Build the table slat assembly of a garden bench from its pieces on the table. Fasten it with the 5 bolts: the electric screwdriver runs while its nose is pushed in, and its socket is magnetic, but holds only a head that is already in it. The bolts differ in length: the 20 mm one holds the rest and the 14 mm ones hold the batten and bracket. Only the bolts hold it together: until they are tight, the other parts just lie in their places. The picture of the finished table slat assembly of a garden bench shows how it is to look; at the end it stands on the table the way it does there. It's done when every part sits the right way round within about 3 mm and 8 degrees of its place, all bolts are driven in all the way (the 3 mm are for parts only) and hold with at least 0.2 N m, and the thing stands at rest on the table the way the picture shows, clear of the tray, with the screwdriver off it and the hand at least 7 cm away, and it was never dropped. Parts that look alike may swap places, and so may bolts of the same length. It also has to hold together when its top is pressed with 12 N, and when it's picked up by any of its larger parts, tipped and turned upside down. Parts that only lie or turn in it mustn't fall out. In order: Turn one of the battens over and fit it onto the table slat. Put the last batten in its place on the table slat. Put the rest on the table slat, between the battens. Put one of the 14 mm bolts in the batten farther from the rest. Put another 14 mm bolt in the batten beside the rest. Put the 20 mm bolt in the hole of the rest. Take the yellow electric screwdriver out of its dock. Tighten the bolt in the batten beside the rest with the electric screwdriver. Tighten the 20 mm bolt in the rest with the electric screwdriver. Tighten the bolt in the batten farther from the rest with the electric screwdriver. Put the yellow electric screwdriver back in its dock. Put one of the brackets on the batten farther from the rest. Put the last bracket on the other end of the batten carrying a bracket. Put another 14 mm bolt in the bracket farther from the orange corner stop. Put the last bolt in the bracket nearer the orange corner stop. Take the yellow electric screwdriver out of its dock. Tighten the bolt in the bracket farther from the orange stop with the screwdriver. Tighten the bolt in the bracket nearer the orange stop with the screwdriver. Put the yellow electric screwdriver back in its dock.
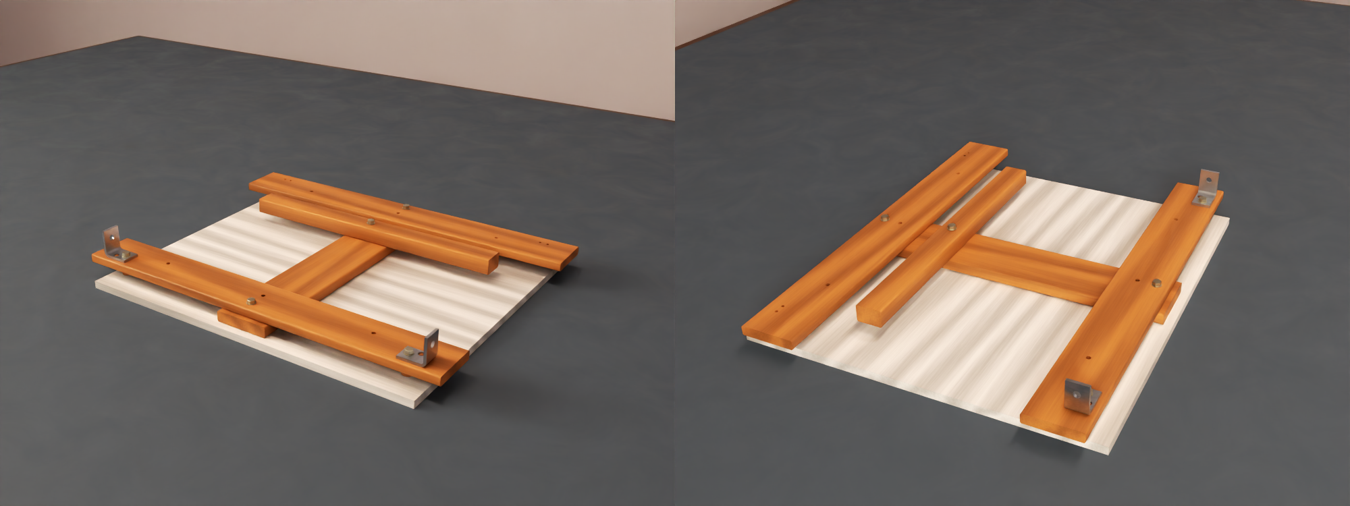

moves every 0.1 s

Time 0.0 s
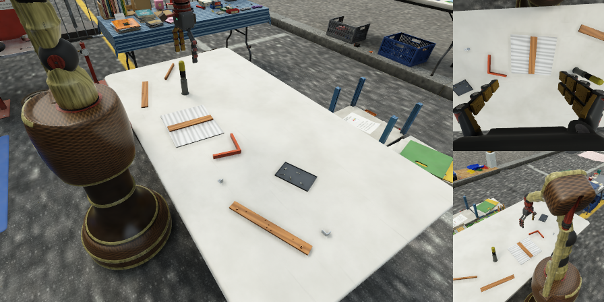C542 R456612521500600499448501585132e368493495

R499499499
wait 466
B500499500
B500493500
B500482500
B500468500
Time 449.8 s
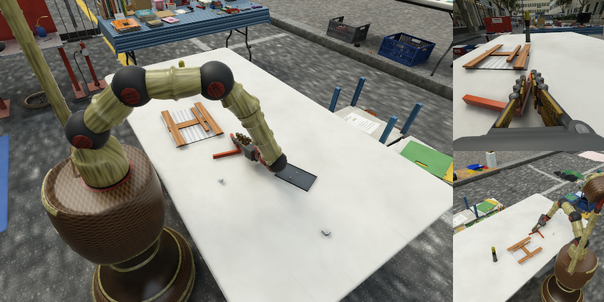C542 R510696483448526581584500554013e488589421

hold
hold
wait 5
R498499501
R498500501
R498501501
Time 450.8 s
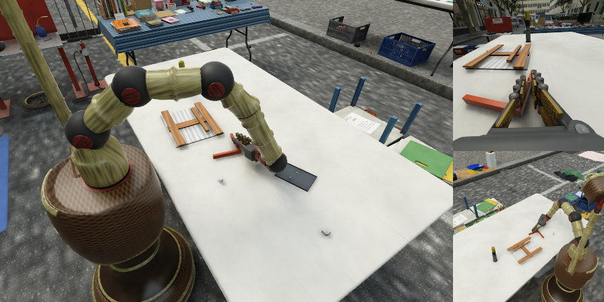C542 R510696483448526581584500554013e488590421

R499502501
hold
R499498500
hold
hold
hold
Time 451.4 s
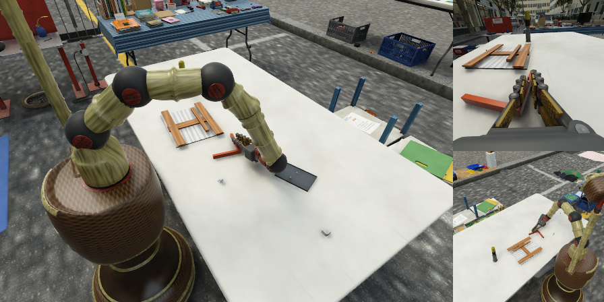C542 R510697484448526581584500554013e488590421

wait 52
R499498501500500500487
hold
R499499500
hold
hold
hold
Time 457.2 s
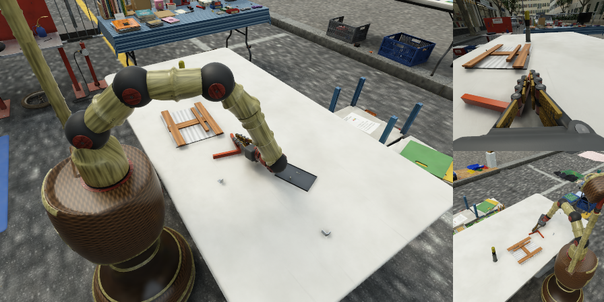C542 R510697484448526581584500554006e488590421

hold
hold
R499497500
R499495500
R496491502498500499500
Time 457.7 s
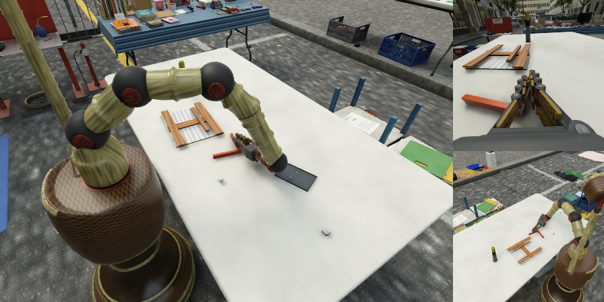C542 R510696484448526581584501554006e488590421

R492488507495500496500
R484485515489500493500
R474485522483501489500
R465485528478498488500
R468487531476499486500
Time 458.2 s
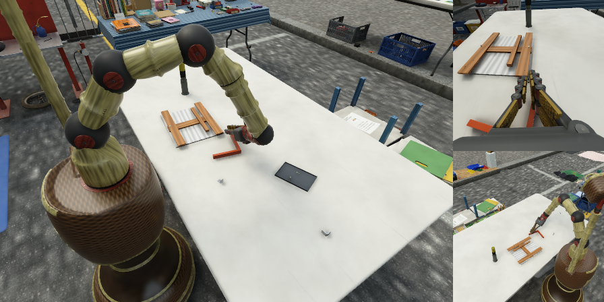C542 R499689494455555571585500553006e474568429

R469488531475500485500
R468489531475500484500
R466489532475499484500
R466490533475499485500
R467491532476500486500
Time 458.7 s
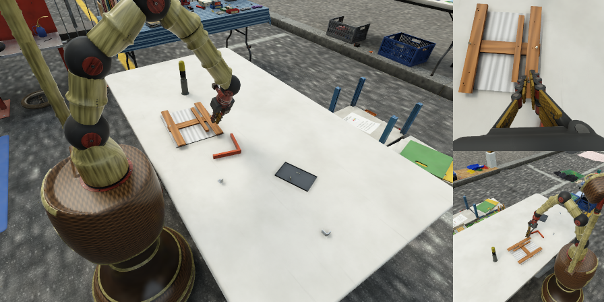C542 R482685511476590537584500554006e445543446

R468492531478500486500
R469492530478500486500
R469493530478500486500
R470495529479500487500
R473499525481500488500
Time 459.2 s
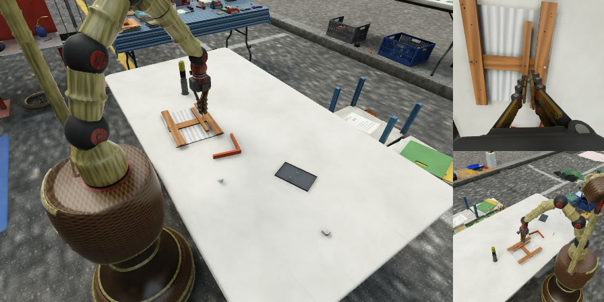C542 R465682527500600500584500554006e425538464

R479504520485501490500
R487509511491501493500
R494511504496500497500
R498509499
R499505498
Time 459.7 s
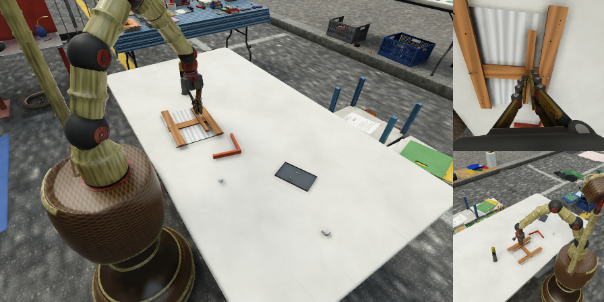C542 R460687532509599488584499554006e420543475

R499502498
hold
hold
R500498499
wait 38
R500499498
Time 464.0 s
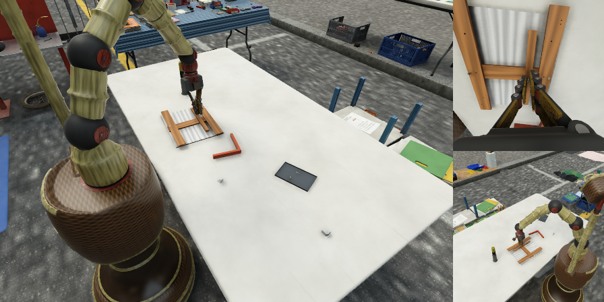C542 R460687532509599488584499554006e421544475

R501500497500500499500
R501502497
R501502498
R500502498
R500501498
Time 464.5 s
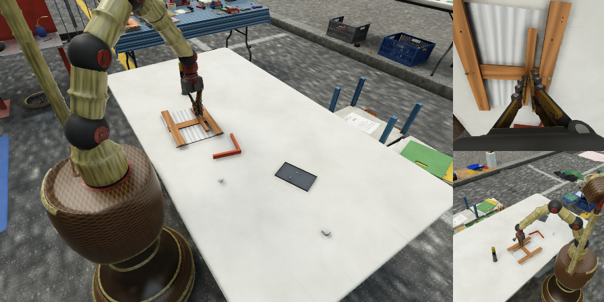C542 R461689532509599488584499554006e421545476

R500501498
R500501499
R500501499
R500501499
R500501498
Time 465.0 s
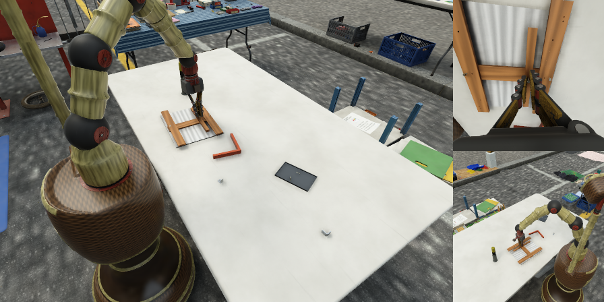C542 R461691532509599488584499554006e421545476

R500501498
R500501499
R500501499
hold
hold
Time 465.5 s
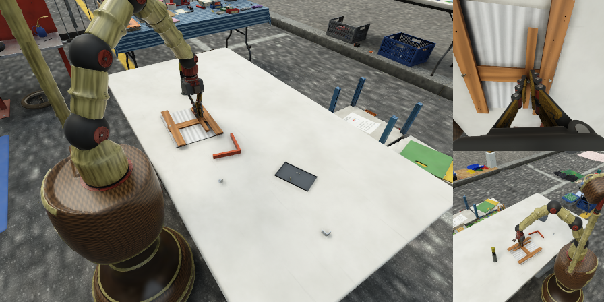C542 R461692532509599488584499554006e422546477

hold
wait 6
R499498498501500500514
R499498498501500500505
hold
R500498499
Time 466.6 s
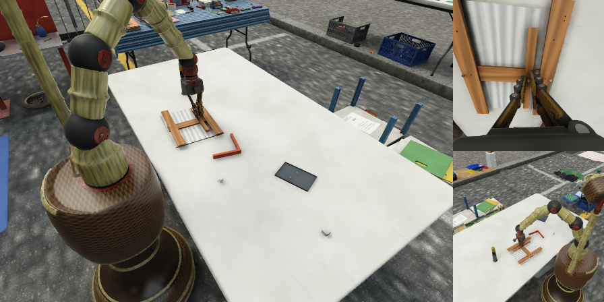C542 R461692531509599489584498554015e422546476

hold
hold
hold
hold
hold
R499497499
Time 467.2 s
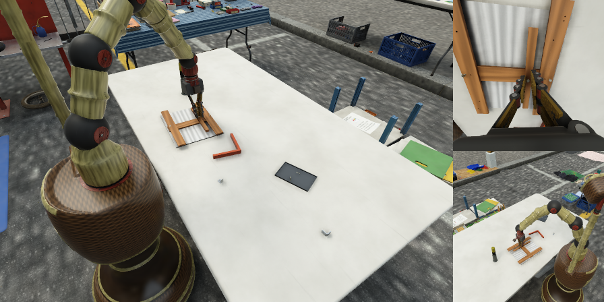C542 R461692531509599488584498554011e422546477

R499493499
R499486499
R499483499
R499483499
R499488499
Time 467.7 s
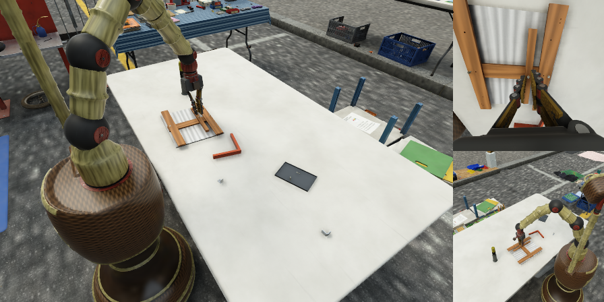C542 R460686531509599489584498554011e420543474

R500493499
hold
hold
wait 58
R500497500500500500540
R499494503500500500540
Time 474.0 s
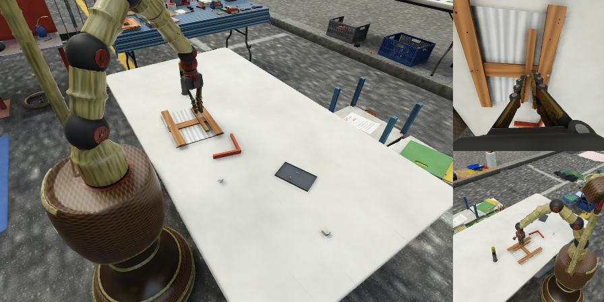C542 R461685532509599488584498554011e420542473

R498488508500499500540
R496478517501497500540
R494469526502496501540
R492464531502495502536
R492462533502495502500
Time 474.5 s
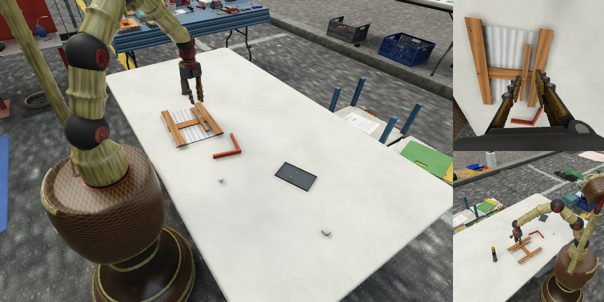C542 R458673542509599491581498558038e417540473

R492461534502495502500
R493461534501495502500
R493462533501495502500
R492462533502495502500
R492462533502495502500
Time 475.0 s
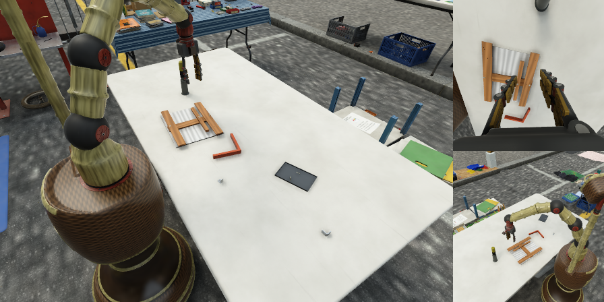C542 R454654561506600493576500566056e414540476

R492461534502495502500
R491465534502495502500
R489470535502495502500
R484480537502495502500
R479490539502495502500
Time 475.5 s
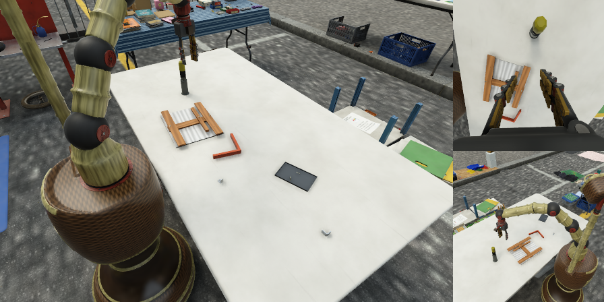C542 R448638580503600497569500572056e413545484

R476498540502495502500
R475502541502495502500
R476503539502495502500
R478503534502495501500
R485501523502497501500
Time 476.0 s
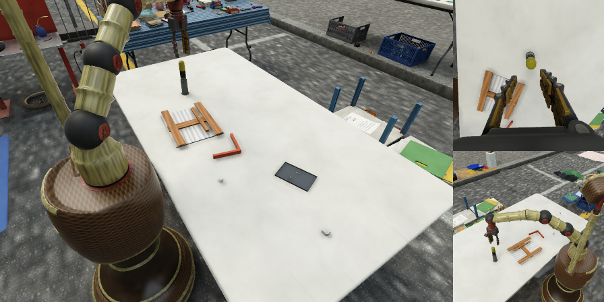C542 R436639601500600499562501578056e410559499

R491500512
R497498503
hold
hold
hold
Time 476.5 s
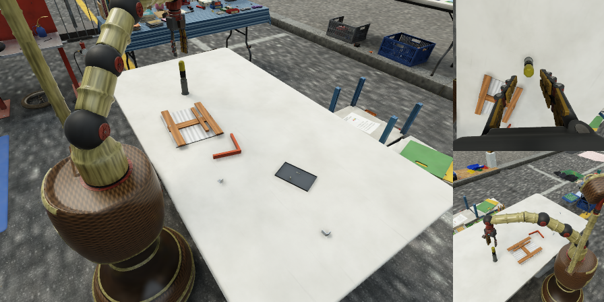C542 R434639605500600500562500579056e409562501

hold
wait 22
R499499498500500500494
R499501498
R500505498500502500500
R500511498499504499504
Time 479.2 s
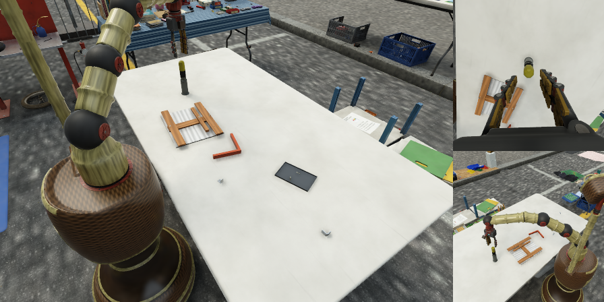C542 R434640605500600500562501578056e409563502

R500517498499505499500
R499525498
R500530498500502500500
R500533497
R500534497
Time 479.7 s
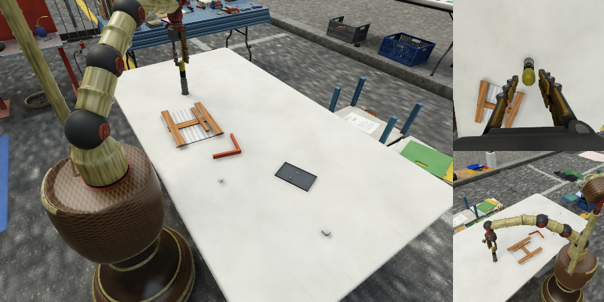C542 R434655605500600498567501575050e410567504

R500533497
R500530498
R500524498
R500517498
R500510498
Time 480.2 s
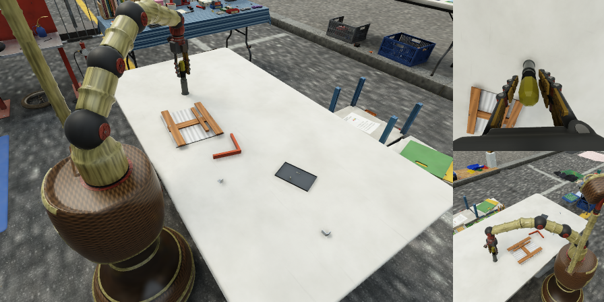C542 R434670604500600498567501575050e410571506

R500504499
R499501498
hold
hold
R500498498500500500460
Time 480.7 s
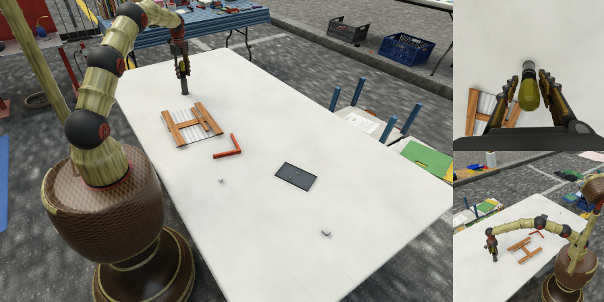C542 R434672604500600499567501575050e410572506

R500498498500500500460
R500498499501500500460
hold
R499497498500500500460
R499498498500500500466
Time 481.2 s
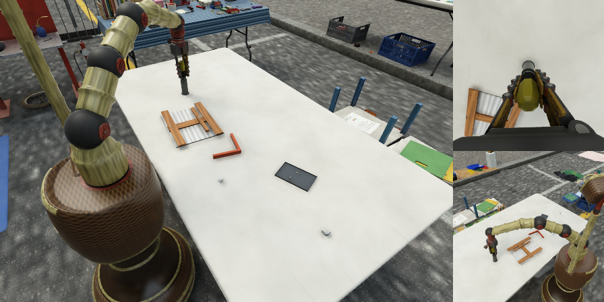C542 R434672604500600499567501575032e410572506

hold
hold
hold
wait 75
R499497498
R499495498
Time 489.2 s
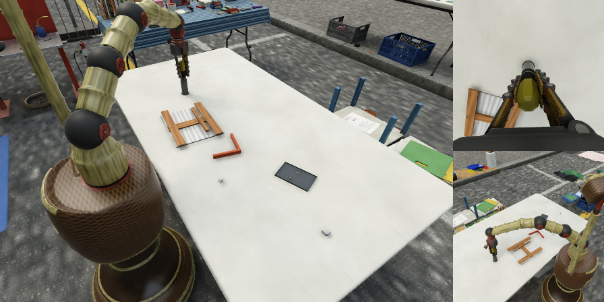C542 R434672604500600499567500575032e410571506

R499490498
R499483498
R500474498
R500466498
R501458499
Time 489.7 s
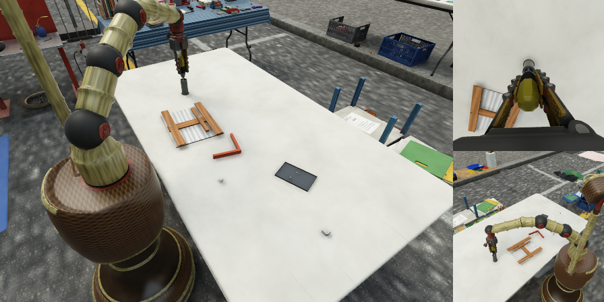C542 R434663604500600499567501575032e410568504

R500452499
R502454494
R506460488
R513475477
R519490466
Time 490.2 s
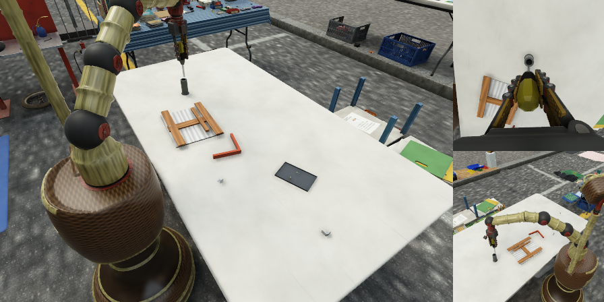C542 R437644600500600499567500575032e410559498

R523501458
R525504455
R525505455
R525506455
R525506455
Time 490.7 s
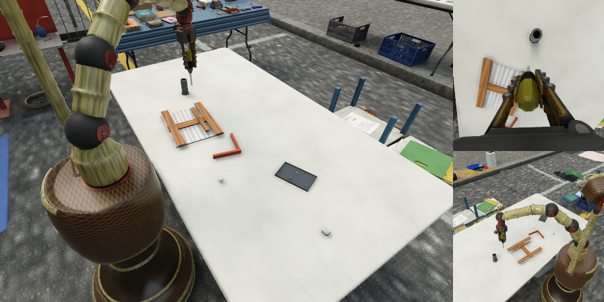C542 R450647578500600500567500575032e415546483

R525506455
R525505455
R526504455500500500500
R526505454
R526505454
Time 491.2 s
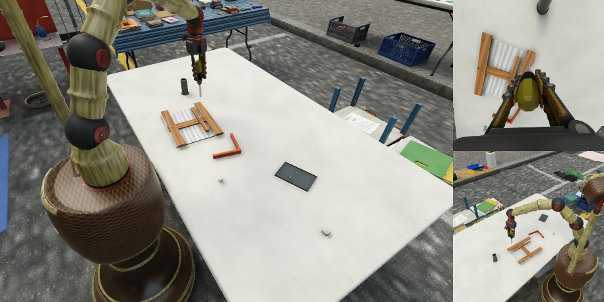C542 R464652555500600500566500575032e419538470

R525506456
R524507458
R520509464
R514510473e511499496
R508508484500500500500
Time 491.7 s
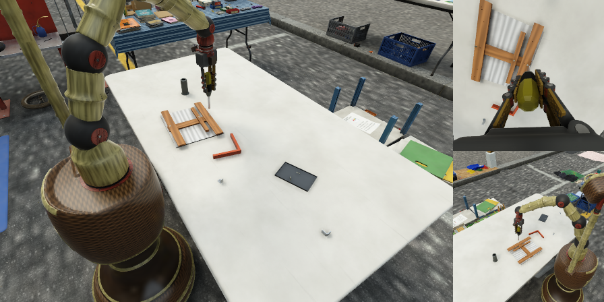C542 R476657536499600500566500575032e423535461

R503505493
R499502497
R499499499
hold
hold
hold
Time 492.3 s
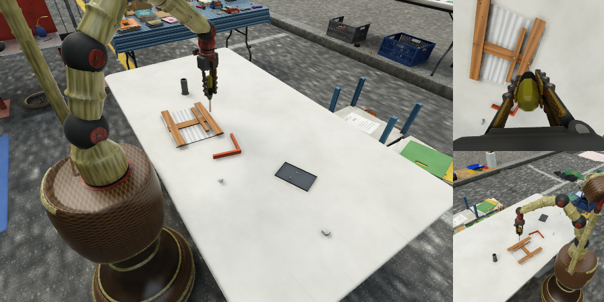C542 R477660534499600500567500575032e424535461

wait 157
R499498499
R498499500
R497500500
R497501501
R497501500499500499500
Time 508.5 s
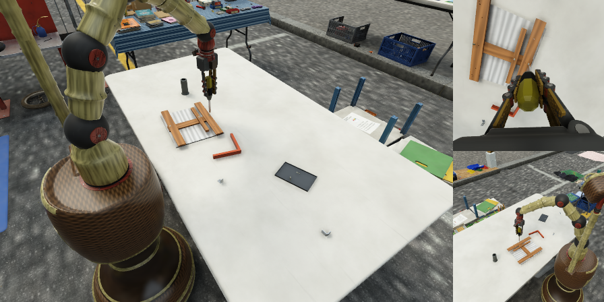C542 R476661535499600500567501575032e424535462

R497501501
R497501501
R498501500
R499501499
R499502499
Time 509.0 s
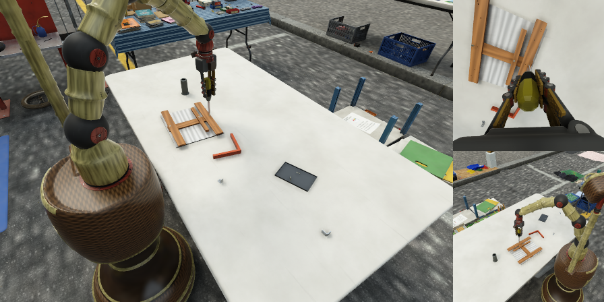C542 R475663536500600499567501575032e424536464

R499502499
R499502499
hold
R499499498
hold
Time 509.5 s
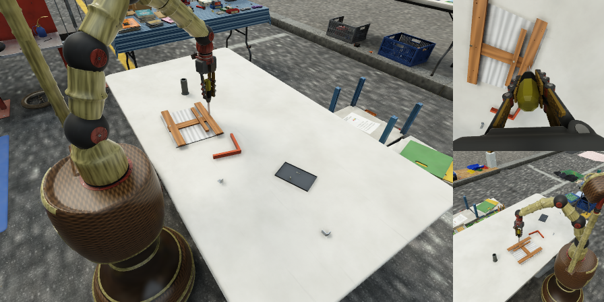C542 R475665536500600499567501575032e425537464

hold
R500497499
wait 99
R500500499
R500502499
R500504498
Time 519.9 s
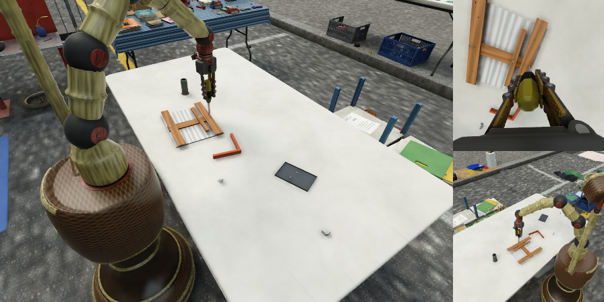C542 R475666536500600499567500575032e425537465

R499505498
hold
hold
hold
R499503498
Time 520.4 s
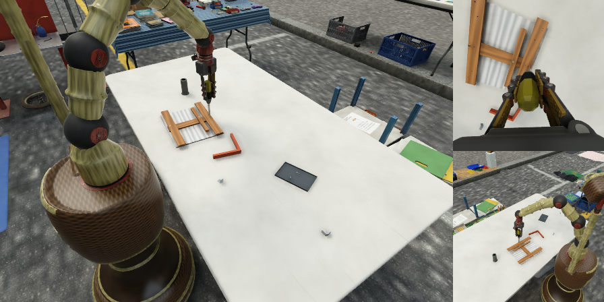C542 R475667536500600499567501575032e425538465

hold
R499503498
hold
R500503498
hold
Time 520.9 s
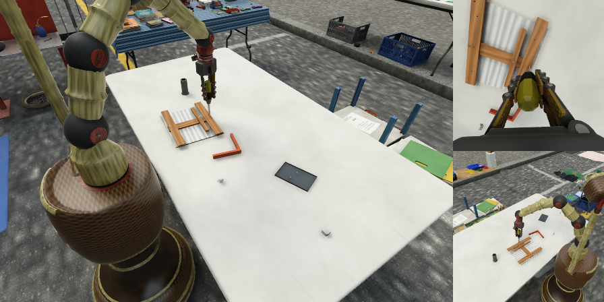C542 R475667536500600499567501575032e425538465

R499503498
R499503498
R499504498
hold
hold
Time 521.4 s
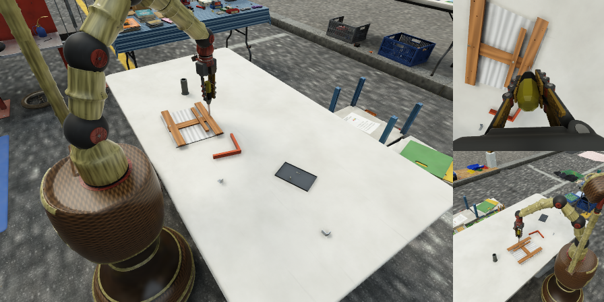C542 R475667536500600499567501575032e425538466

hold
hold
hold
R499503498
R499504498
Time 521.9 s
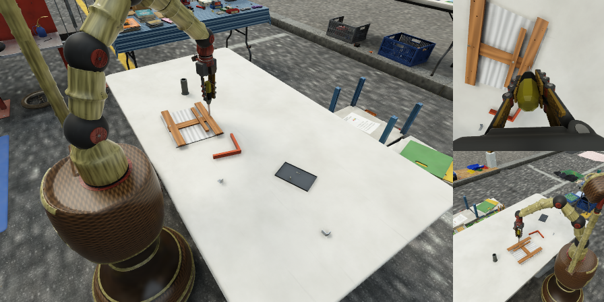C542 R475668536500600499567501575032e426538466

hold
hold
hold
hold
hold
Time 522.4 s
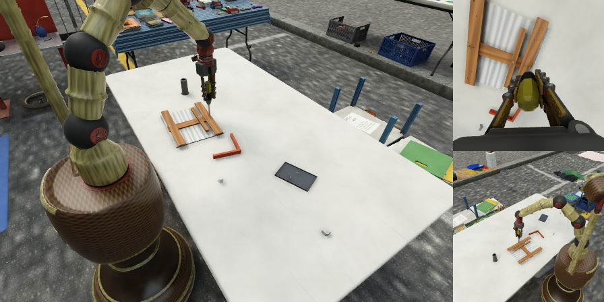C542 R475668536500600499567501575032e426538466

hold
hold
hold
R499504498
hold
